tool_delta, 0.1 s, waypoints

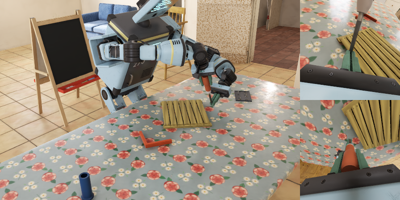R 272 588 1429, 27 90 33, -94 18 29, 34. L 323 736 1490, -56 50 -66, -76 0 65, 3. Base. Camera 810, -2 43 90, 100 4 0

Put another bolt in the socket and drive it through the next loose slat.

R500500501500500500466 L501500500500501500503 B500500500
